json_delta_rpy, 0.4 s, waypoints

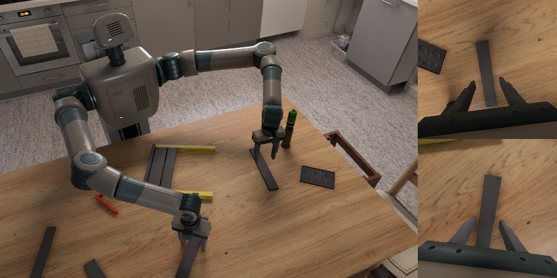R 744 -74 17, 0 0 -100, 78 62 0, 69. L 601 393 77, -1 0 -100, -33 -95 0, 70. Base. Camera 1228 -305 1114, -59 38 -71, 56 83 -2

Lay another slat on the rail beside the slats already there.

{"right": {"position": {"x": 0.1, "y": 0.4, "z": -0.4}, "grip": 0.26}, "left": {"position": {"x": 0.1, "y": 0.0, "z": -0.1}}, "base": {"forward": 0.0, "left": 0.1, "turn_left": 0.0}}
